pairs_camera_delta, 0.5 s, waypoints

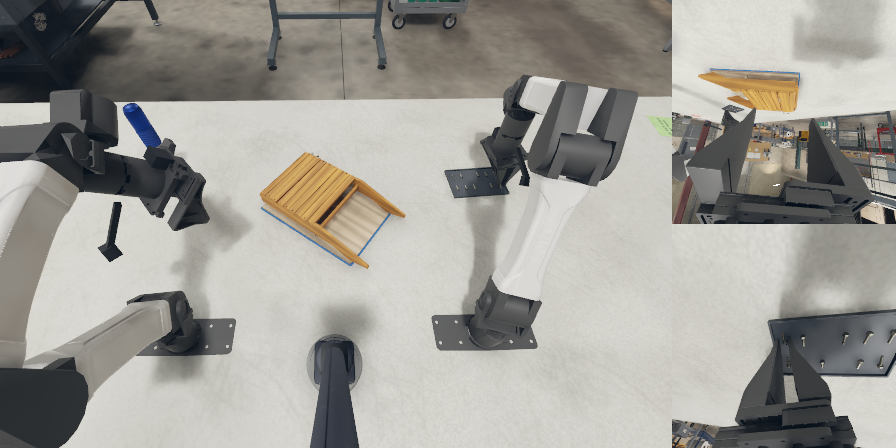R 439 -109 807, 14 52 85, -98 19 4, 12. L -263 -30 560, 47 3 88, -67 -64 38, 70. Camera 1392, 0 -55 -84

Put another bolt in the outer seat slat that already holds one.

R: position x=+0 y=+1 z=-3 rotation rx=-0.4 ry=+0.1 rz=-0.3 grip=-12 | L: position x=+1 y=-1 z=+0 rotation rx=+0.3 ry=+0.0 rz=+0.3
